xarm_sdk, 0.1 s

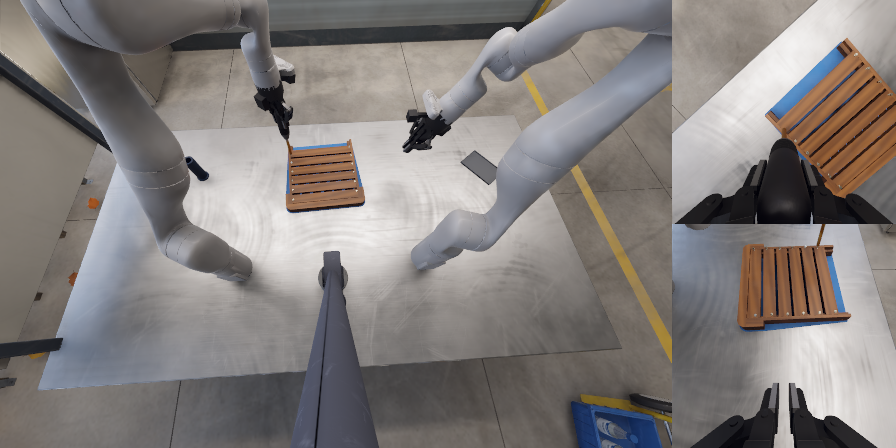R 402 -283 192, 0 43 -90, 100 0 0, 10. L 515 148 219, 4 -3 -100, -65 -76 0, 36. Camera -104 -3 800, 36 -2 -93, -6 -100 0
right.set_servo_cartesian([401.8, -283.0, 191.6, 179.9, -25.2, 89.9])
right.set_gripper_position(100)
left.set_servo_cartesian([515.5, 147.8, 218.8, -179.9, -2.6, -40.8])
left.set_gripper_position(358)

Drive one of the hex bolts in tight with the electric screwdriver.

right.set_servo_cartesian([401.9, -283.0, 191.6, 179.8, -25.2, 89.9])
right.set_gripper_position(94)
left.set_servo_cartesian([517.4, 146.7, 214.8, -179.9, -3.0, -40.8])
left.set_gripper_position(234)
